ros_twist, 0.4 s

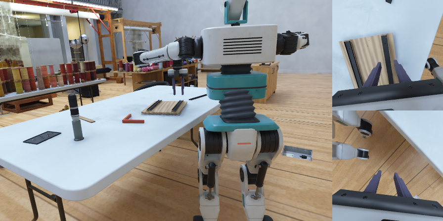R 394 -147 106, 0 1 -100, 100 6 0, 46. L 437 288 107, 0 -1 -100, -21 -98 1, 46. Base. Camera -1108 286 409, 96 6 -26, 5 -100 -5

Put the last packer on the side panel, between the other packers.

right_twist: {linear: {x: 0.000, y: 0.000, z: 0.000}, angular: {x: 0.00, y: 0.00, z: 0.00}}
right_gripper: {position: 0.046}
left_twist: {linear: {x: -0.029, y: 0.063, z: 0.000}, angular: {x: 0.04, y: -0.05, z: 0.50}}
left_gripper: {position: 0.046}
cmd_vel: {linear: {x: 0.000, y: 0.000}, angular: {z: 0.000}}
